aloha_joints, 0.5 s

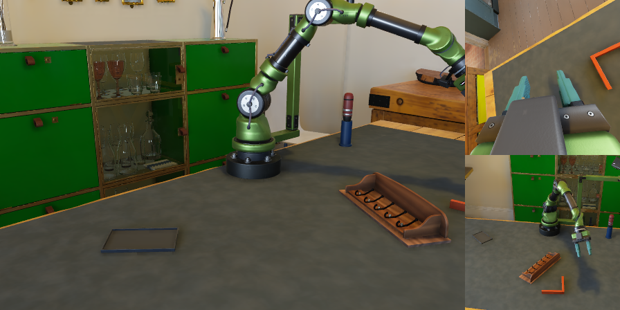R joints -29 31 -3 78 -15 29 38, 584 270 244, 68 25 -69, -7 -91 -40, 53. Camera 920 -933 443, -71 65 -29, 68 74 0
[-0.499, 0.541, -0.056, 1.358, -0.255, 0.507, 0.664, 0.57]

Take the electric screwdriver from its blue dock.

[-0.413, 0.496, 0.238, 1.449, -0.183, 0.308, 0.420, 0.65]
